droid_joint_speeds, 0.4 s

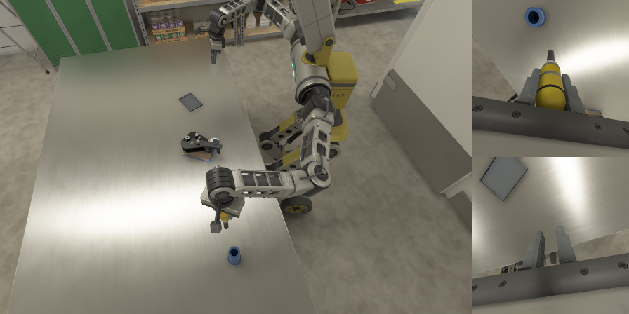R joints 107 53 -97 106 -85 87 -136, 463 -230 932, 17 2 -98, 13 -99 0, 20. L joints 106 80 -81 69 -95 116 -123, 365 585 990, -1 -3 -100, 94 -35 0, 31. Torso joints 305. Base. Camera 321 879 1743, 2 -55 -83, -100 -2 0

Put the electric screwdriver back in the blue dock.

[-0.01, 0.00, -0.01, 0.01, -0.01, -0.02, 0.00, 0.82, 0.08, -0.03, -0.10, -0.68, -0.27, -0.12, -0.70, 0.80, 0.008, 0.000, 0.000, 0.000]
